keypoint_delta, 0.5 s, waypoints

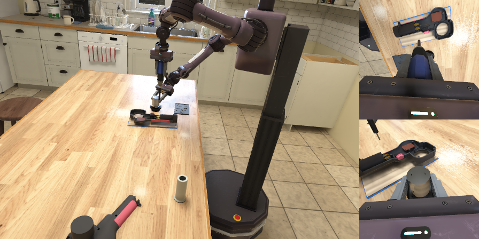R -85 651 1417, -46 42 -78, -86 0 51, 45. L -62 433 1284, 0 100 0, -96 0 29, 32. Base. Camera 725, 4 48 87, 100 -9 0

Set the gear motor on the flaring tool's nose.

R500503500493500505510500494 L501498500530501490469501509 B500500500
